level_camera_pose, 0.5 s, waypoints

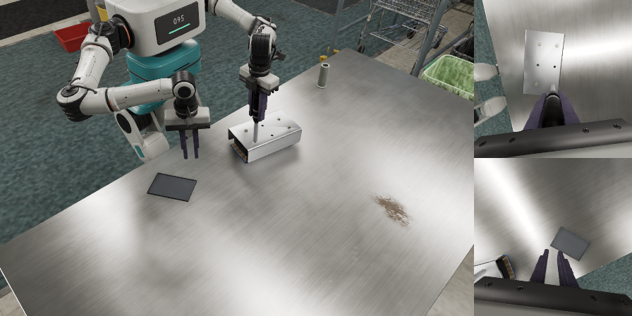R -137 833 861, 0 100 0, -99 0 -12, 22. L 77 789 1009, 0 100 0, 70 0 -71, 30. Base. Camera 1745, 1 70 71, 100 -1 0
R466708465500600500401500488022 L519697502500600500570500429030 B500500500

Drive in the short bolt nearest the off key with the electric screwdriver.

L519700503500600500570500429014
